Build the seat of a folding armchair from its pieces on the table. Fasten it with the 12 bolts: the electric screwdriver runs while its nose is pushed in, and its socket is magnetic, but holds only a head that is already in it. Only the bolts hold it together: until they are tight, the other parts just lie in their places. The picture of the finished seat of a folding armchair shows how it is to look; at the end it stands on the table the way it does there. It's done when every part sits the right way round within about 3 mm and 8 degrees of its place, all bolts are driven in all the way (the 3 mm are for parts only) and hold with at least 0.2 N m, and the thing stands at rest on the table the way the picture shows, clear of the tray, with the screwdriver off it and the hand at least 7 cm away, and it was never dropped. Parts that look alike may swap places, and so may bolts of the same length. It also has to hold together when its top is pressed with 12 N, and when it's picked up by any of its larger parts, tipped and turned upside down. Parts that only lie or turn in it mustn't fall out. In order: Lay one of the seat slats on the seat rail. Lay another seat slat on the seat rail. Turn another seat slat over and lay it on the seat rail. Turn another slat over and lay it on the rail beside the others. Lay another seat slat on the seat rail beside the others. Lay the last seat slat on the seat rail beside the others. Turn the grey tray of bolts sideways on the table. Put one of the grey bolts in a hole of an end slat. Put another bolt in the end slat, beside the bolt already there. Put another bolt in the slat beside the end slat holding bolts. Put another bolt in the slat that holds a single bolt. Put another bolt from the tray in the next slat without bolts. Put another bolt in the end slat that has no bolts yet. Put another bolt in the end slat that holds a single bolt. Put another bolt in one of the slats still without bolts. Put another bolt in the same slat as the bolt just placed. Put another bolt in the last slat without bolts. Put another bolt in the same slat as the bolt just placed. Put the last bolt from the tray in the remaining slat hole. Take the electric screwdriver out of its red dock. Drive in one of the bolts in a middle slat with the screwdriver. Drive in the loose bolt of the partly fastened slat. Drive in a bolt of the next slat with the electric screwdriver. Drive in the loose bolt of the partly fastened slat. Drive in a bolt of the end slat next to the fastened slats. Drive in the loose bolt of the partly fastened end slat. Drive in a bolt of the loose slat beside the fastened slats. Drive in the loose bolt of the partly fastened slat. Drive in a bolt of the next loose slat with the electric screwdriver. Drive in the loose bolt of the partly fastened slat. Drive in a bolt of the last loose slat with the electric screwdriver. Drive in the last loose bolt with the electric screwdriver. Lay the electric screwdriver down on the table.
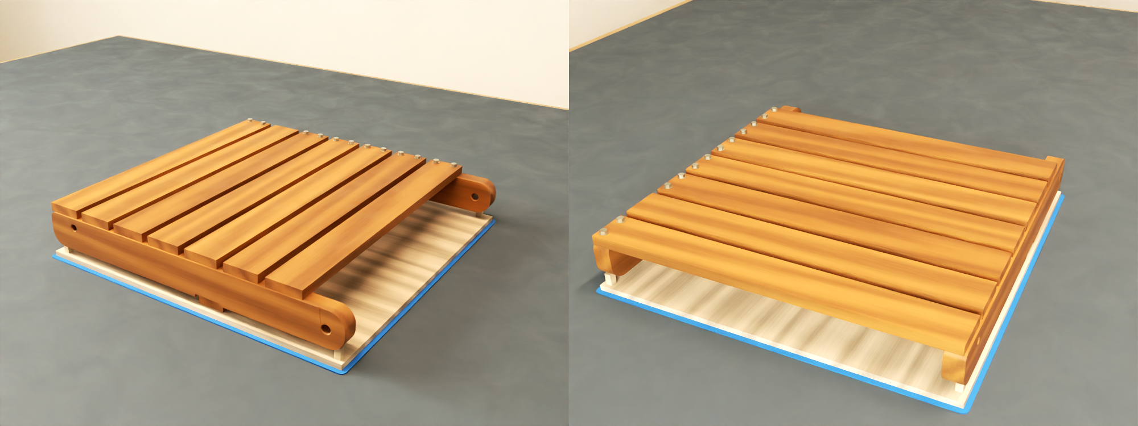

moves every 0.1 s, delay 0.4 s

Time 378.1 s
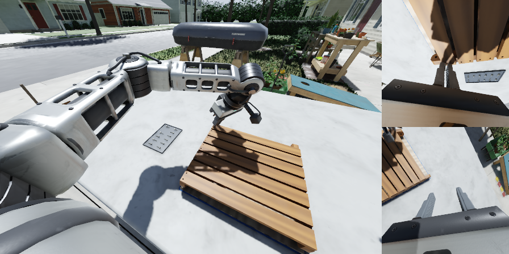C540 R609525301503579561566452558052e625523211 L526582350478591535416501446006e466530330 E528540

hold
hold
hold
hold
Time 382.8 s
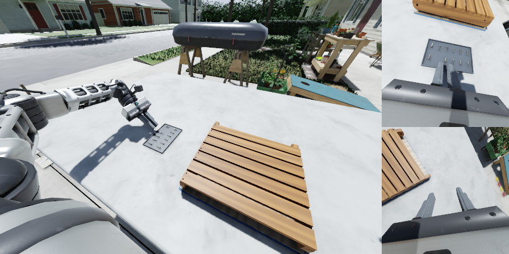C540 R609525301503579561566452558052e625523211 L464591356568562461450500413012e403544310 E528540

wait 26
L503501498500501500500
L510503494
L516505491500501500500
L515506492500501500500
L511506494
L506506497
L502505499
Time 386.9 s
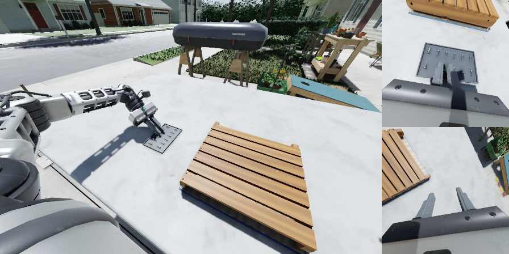C540 R609525301503579561566452558052e625523211 L471595352568561460449500414011e403545311 E528540

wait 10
L500500501
L501492501
L504482500502500502500
L510481499506501505500
L518488498510502508500
L523493498513503510500e502491504
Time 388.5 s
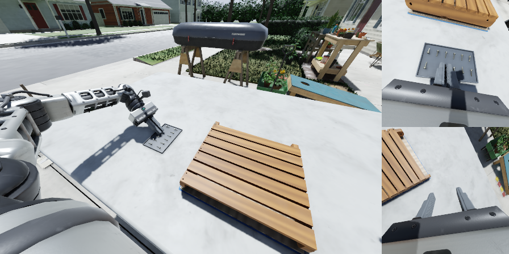C540 R609525301503579561566452558052e625523211 L471595352567562459448500415006e403545311 E528540

L525494497514503510500
L525494497515503511500
L525495497514503511500
L525495498514504512500
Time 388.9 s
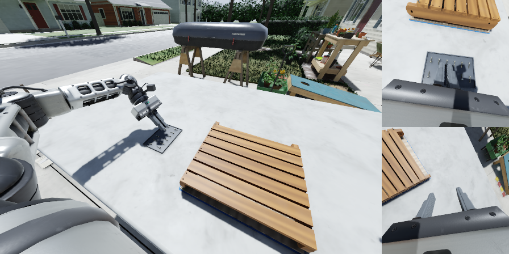C540 R609525301503579561566452558052e625523211 L476589351561571465446504416006e403543311 E528540

L525494498514504512500
L525493498513504512500
L525494497513504512500
L525494498513504513500
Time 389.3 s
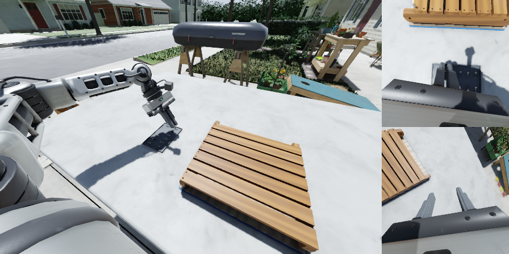C540 R609524301503579561566452558052e625522211 L487585350546586479441512420006e406539314 E528540

L525494498512505513500
L524493498512505514500
L524493497512505514500
L524493497511505514500
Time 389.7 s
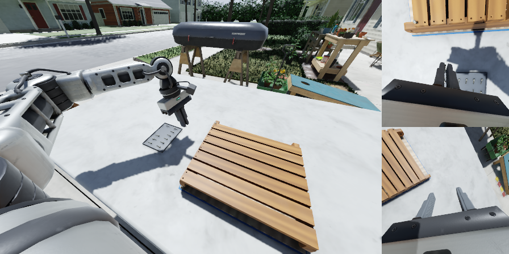C540 R609524301503579561566452558052e625522211 L498582349529596495433516427006e415537321 E528540

L524493498511505514500
L524492498511504514500
L524491497510504515500
L524492497510505515500
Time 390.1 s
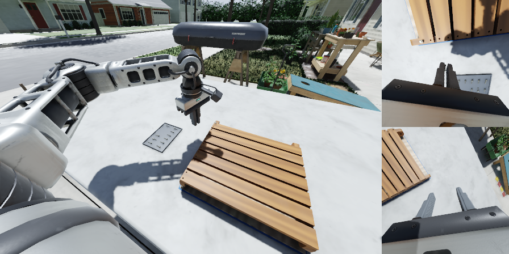C540 R609524301503579561566452558052e625522211 L508579348509599511425514435006e431533328 E528540

L522494497509505513500e544483497
L516504498506503509500e531484496
L509512499504501505500
L503512500502501502500
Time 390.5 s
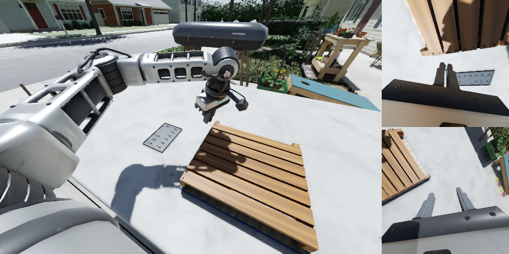C540 R609524301503579561566452558052e625522211 L518576347488596526419506442006e450528331 E528540

hold
hold
hold
hold
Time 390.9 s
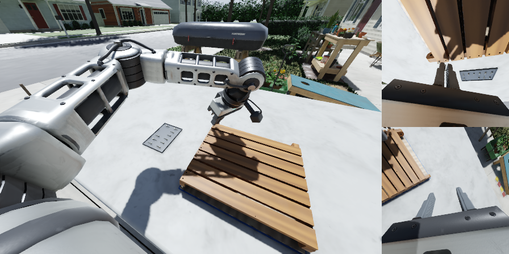C540 R609524301503579561566452558052e625523211 L524579346478591535416501445006e464523330 E528540

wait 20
L501501500
L501503500
hold
L500502500
L500502499
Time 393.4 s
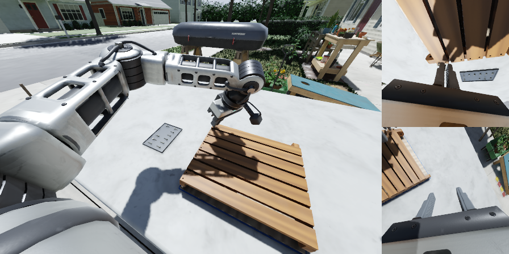C540 R609524301503579561566452558052e625523211 L524579346478591535416501446006e464524330 E528540

L500502499
L500502500
hold
L500502500
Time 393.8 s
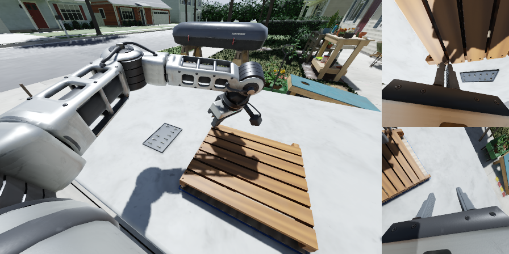C540 R609524301503579561566452558052e625523211 L524580346478591535416501446006e464524330 E528540

L500502500
L500502500
L500502500
L500502500
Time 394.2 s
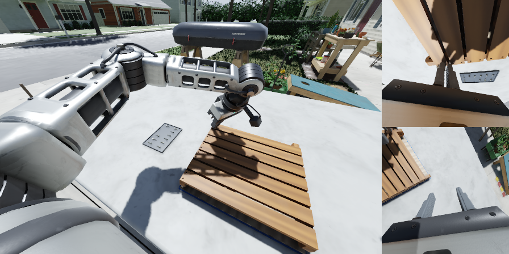C540 R609524301503579561566452558052e625523211 L524581346478591535416501446006e464525330 E528540

hold
hold
hold
hold
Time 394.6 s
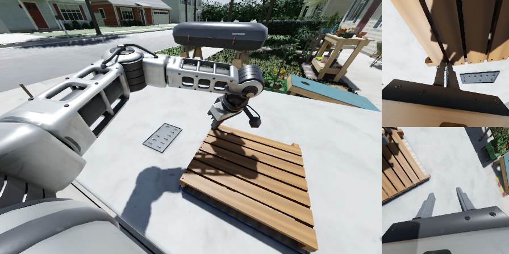C540 R609524301503579561566452558052e625523211 L524582346478591535416501446006e464525330 E528540

hold
hold
hold
hold
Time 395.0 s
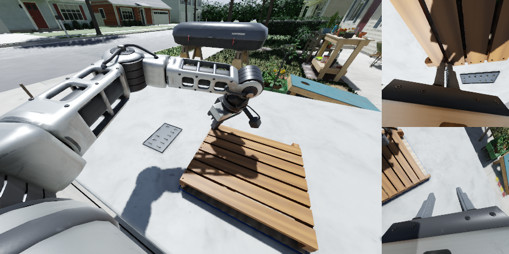C540 R609524301503579561566452558052e625523211 L524582346478591535416501446006e464525330 E528540

hold
hold
hold
hold
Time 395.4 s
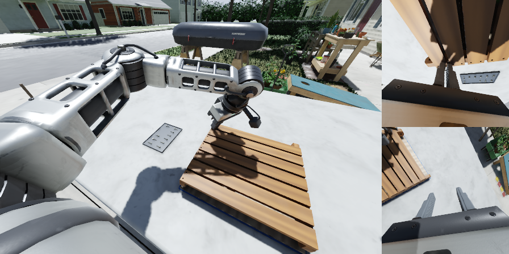C540 R609524301503579561566452558052e625523211 L524582346478591535416501446006e464525330 E528540

hold
hold
hold
hold
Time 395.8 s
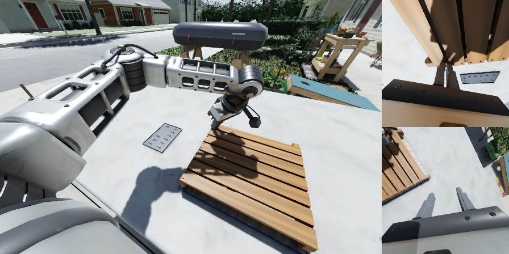C540 R609524301503579561566452558052e625523211 L524582346478591535416501446006e464525330 E528540

hold
hold
hold
hold
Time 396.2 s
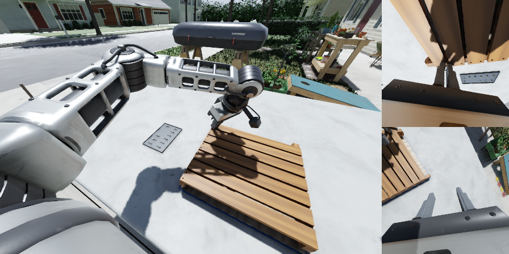C540 R609524301503579561566452558052e625523211 L524582346478591535416501446006e464525330 E528540

hold
hold
hold
hold
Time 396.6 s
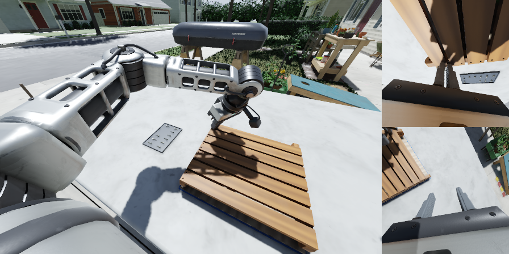C540 R609524301503579561566452558052e625523211 L524582346478591535416501446006e464525330 E528540

hold
hold
hold
hold
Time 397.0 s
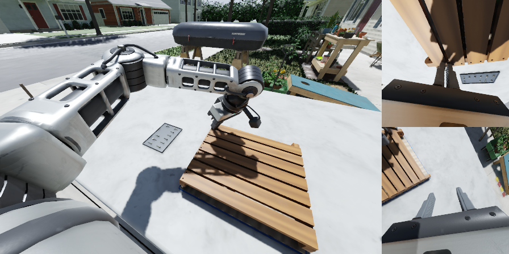C540 R609524301503579561566452558052e625523211 L524582346478591535416501446006e464525330 E528540

hold
hold
hold
hold
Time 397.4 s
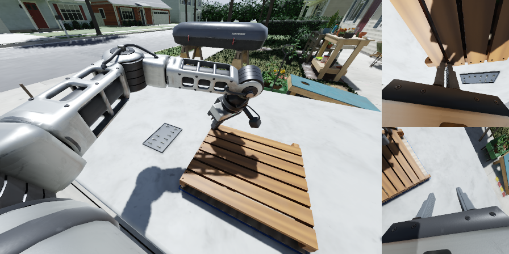C540 R609524301503579561566452558052e625523211 L524582346478591535416501446006e464525330 E528540

hold
hold
hold
hold
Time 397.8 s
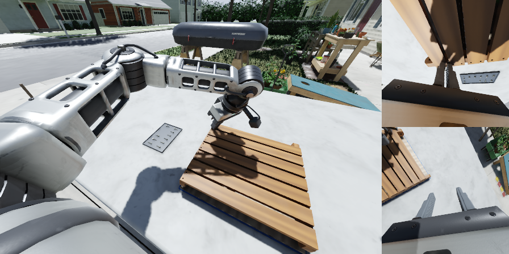C540 R609524301503579561566452558052e625523211 L524582346478591535416501446006e464525330 E528540

hold
L500500500500500500514
L500500500500500500503
hold
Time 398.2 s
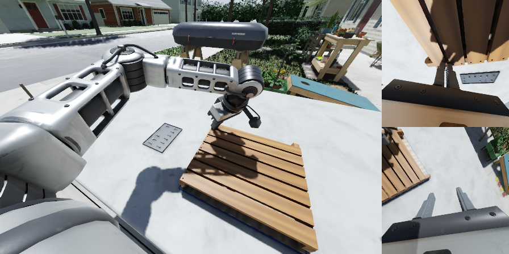C540 R609524301503579561566452558052e625523211 L524582346478591535416501446006e464525330 E528540

hold
hold
L500495500
L500489500
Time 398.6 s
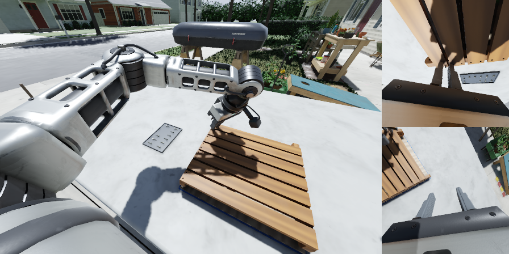C540 R609524301503579561566452558052e625523211 L524582346478591535416501446008e464525330 E528540

L495486500498499497500
L487488500496497493503
L477495500493496489500
L471503500492495486500
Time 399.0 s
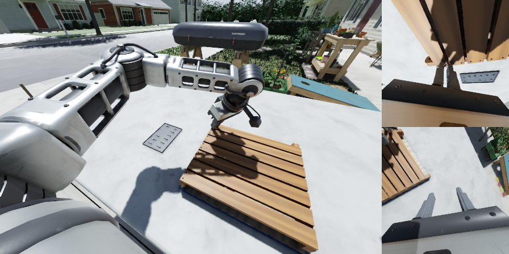C540 R609524301503579561566452558052e625523211 L524581346478591535416501446009e464525330 E528540

L468507500491494484500
L468507500490494484500
L469507499490494484500
L469506500490494485500
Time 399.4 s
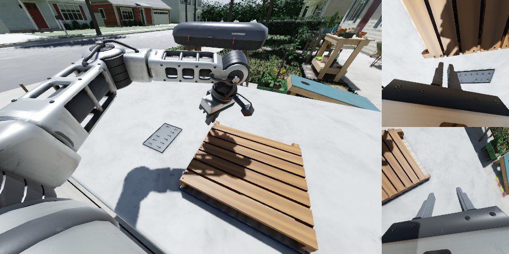C540 R609524301503579561566452558052e625523211 L518577346488596527419506442012e455524331 E528540

L469506500489494485500
L468506499488494485500
L468506499488494486500
L469505500488495486500
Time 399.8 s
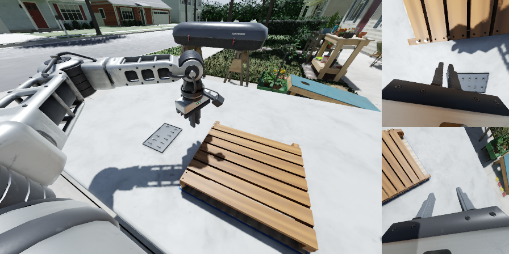C540 R609524301503579561566452558052e625523211 L504580346510599514427516433012e430530328 E528540

L469505500487495486500
L469505500487495487500
L468504500487495487500
L468504500486495487500
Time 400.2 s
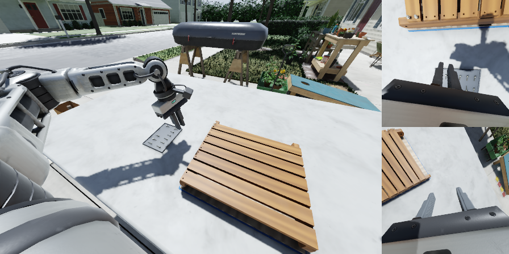C540 R609524301503579561566452558052e625523211 L491582346530595499437519424012e410534318 E528540

L468504500485495488500
L468503500485496488500
L469503499485497488500
L469503499485497489500
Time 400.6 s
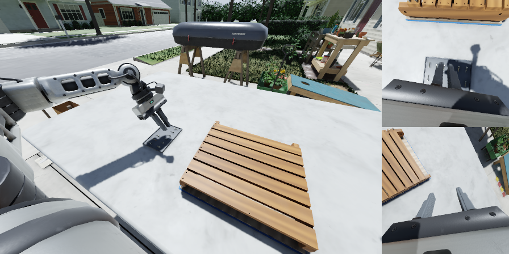C540 R609524301503579561566452558052e625523211 L477584346550585484447515417012e398536307 E528540

L477509499488497491500
L488516498493498494500
L497515497496499497500
hold
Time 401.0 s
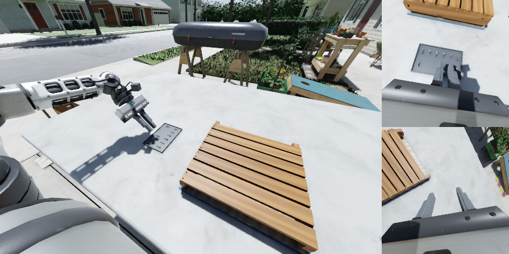C540 R609524301503579561566452558052e625523211 L463585346565570470454505411012e393536300 E528540

hold
L500500500
hold
hold
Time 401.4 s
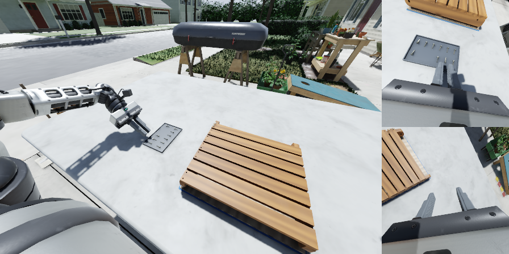C540 R609524301503579561566452558052e625523211 L459591345571561465457500410012e393537300 E528540

hold
hold
hold
hold
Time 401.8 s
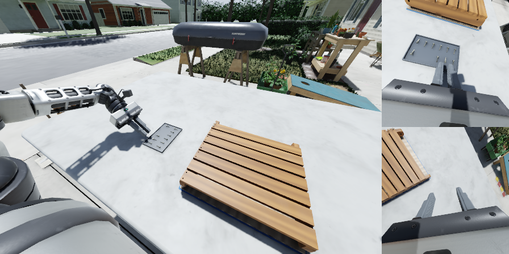C540 R609524301503579561566452558052e625523211 L459591345571561465457500410012e393537300 E528540

hold
hold
hold
hold
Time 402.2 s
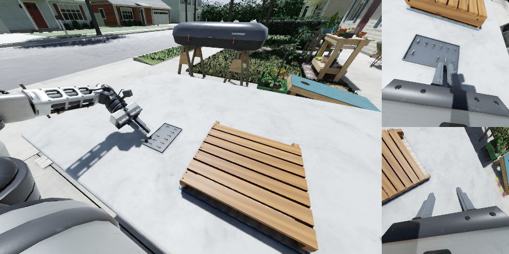C540 R609524301503579561566452558052e625523211 L459591345571561465457500410012e393537300 E528540

hold
hold
hold
hold
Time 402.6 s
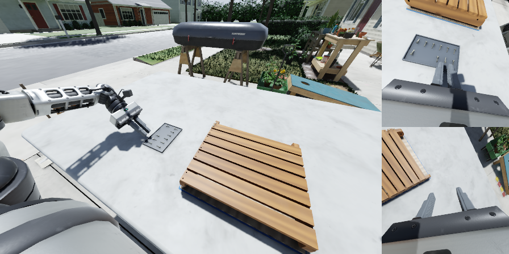C540 R609524301503579561566452558052e625523211 L459591345571561465457500410012e393537300 E528540

hold
hold
hold
hold
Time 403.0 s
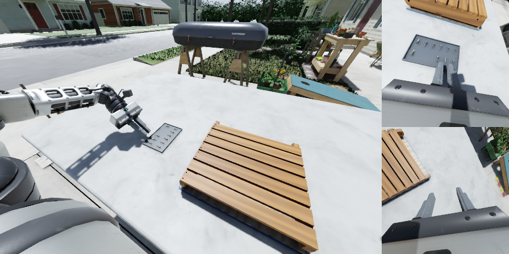C540 R609524301503579561566452558052e625523211 L459591345571561465457500410012e393537300 E528540

hold
hold
hold
hold
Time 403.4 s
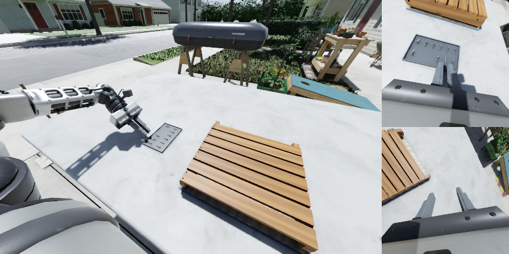C540 R609524301503579561566452558052e625523211 L459591345571561465457500410012e393537300 E528540

hold
hold
hold
hold
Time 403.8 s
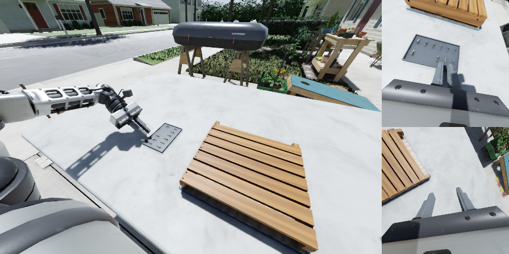C540 R609524301503579561566452558052e625523211 L459591345571561465457500410012e393537300 E528540

hold
hold
hold
hold
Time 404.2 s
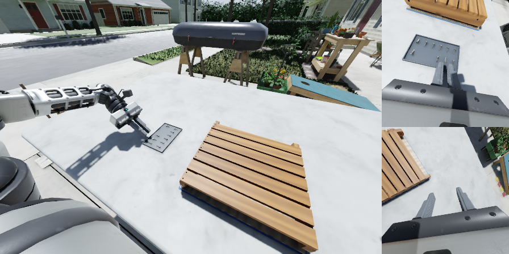C540 R609524301503579561566452558052e625523211 L459591345571561465457500410012e393537300 E528540

hold
hold
hold
hold
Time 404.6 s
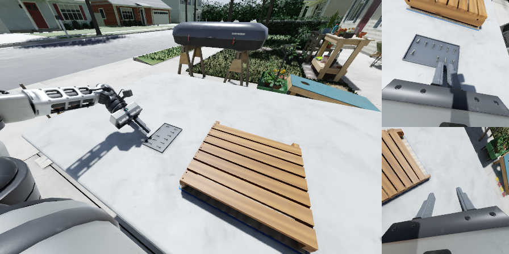C540 R609524301503579561566452558052e625523211 L459591345571561465457500410012e393537300 E528540

hold
hold
hold
hold
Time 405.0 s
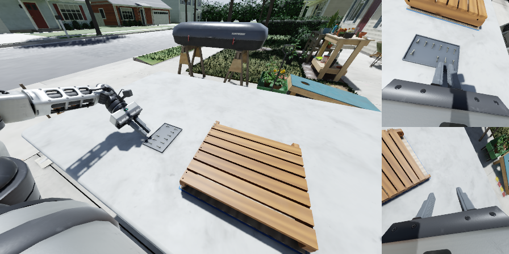C540 R609524301503579561566452558052e625523211 L459591345571561465457500410012e393537300 E528540

hold
hold
L504501498
L512502495
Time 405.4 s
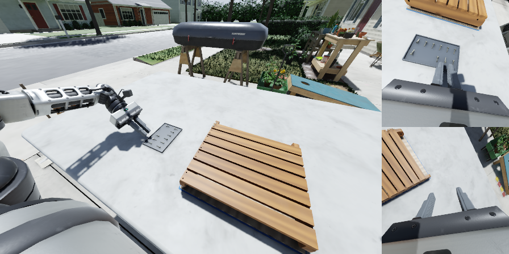C540 R609524301503579561566452558052e625523211 L459591345571561465457500410012e393537300 E528540

L516504492
L515506493
L510507495
L505505498
L501504500
L500503500
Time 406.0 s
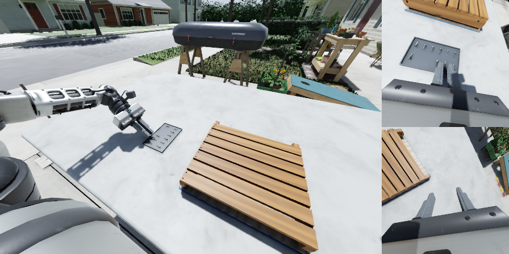C540 R609524301503579561566452558052e625523211 L463591343571561465456500410012e393537300 E528540

L500502500
L500501500
L500501500500500501489
hold
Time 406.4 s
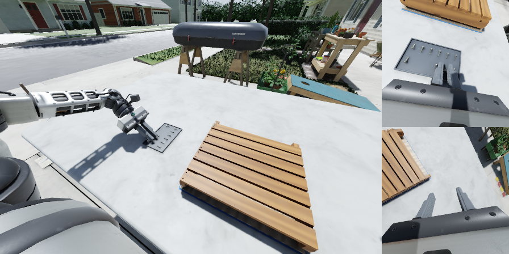C540 R609524301503579561566452558052e625523211 L465594342571561465457500410012e393538301 E528540

hold
hold
hold
hold
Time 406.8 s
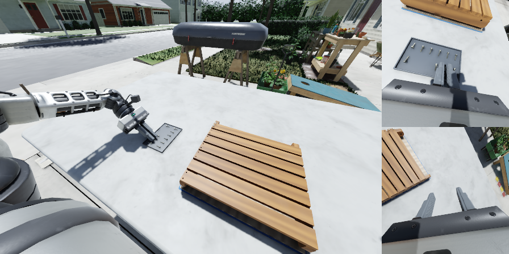C540 R609524301503579561566452558052e625523211 L465594342571562466457499410006e393538301 E528540

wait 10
L501493500501500500500
L502483501502500501500
L509481500505502504500
L518488500509503508500
L524493500513503510500
L526495500514503511500
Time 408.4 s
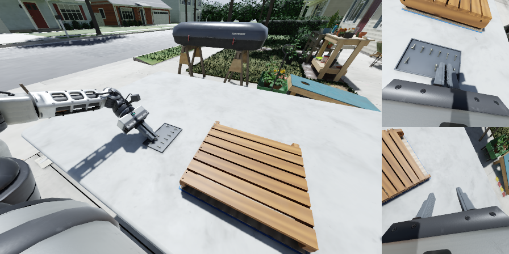C540 R609524301503579561566452558052e625523211 L466592342571562466457500410006e393538300 E528540

L527495500514504511500e510496513
L527495500514504512500
L526494500514504512500
L527494501514505512500
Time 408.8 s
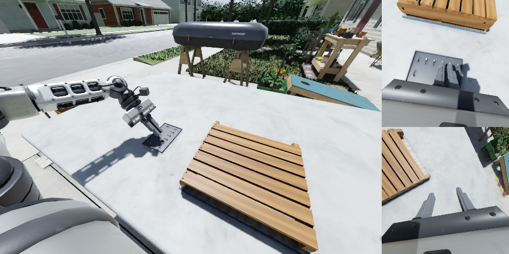C540 R609524301503579561566452558052e625523211 L473587342561575473452508412006e394537301 E528540

L526494501513505513500
L526494500513505513500e528493525
L525494500512505513500
L525493500512506514500
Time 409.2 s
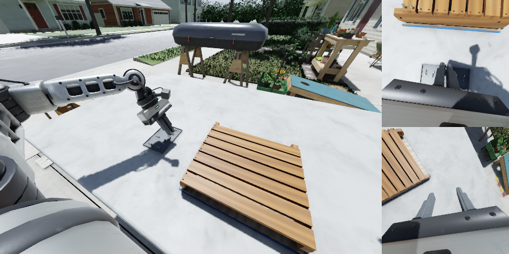C540 R609525301503579561566452558052e625523211 L485586342545588487445516418006e399537308 E528540

L525494499511506514500
L526493500511505514500
L526493500511505515500e547486519
L526493500510506516500
